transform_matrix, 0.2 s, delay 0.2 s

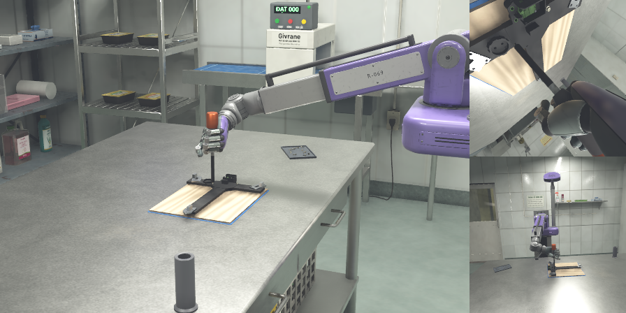R 741 149 144, 66 74 -11, -71 58 -39, 0, tips 36 65 101, 19 31 74, 5 29 74, -8 25 70, -21 27 70. Base. Camera -70 1789 652, 37 -89 -28, -92 -38 -1
matrix: 0.227 -0.714 0.662 0.741 -0.337 0.580 0.741 0.149 -0.914 -0.391 -0.109 0.144; gripper: 0.000; thumb: 0.036 0.065 0.101; index: 0.019 0.031 0.074; middle: 0.005 0.029 0.074; ring: -0.008 0.025 0.070; little: -0.021 0.027 0.070
base: 0.000 0.000 0.000

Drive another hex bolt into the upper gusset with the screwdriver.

matrix: 0.225 -0.716 0.661 0.741 -0.341 0.578 0.741 0.153 -0.913 -0.392 -0.114 0.142; thumb: 0.034 0.067 0.101; index: 0.020 0.030 0.070; middle: 0.005 0.028 0.073; ring: -0.009 0.028 0.053; little: -0.018 0.027 0.052
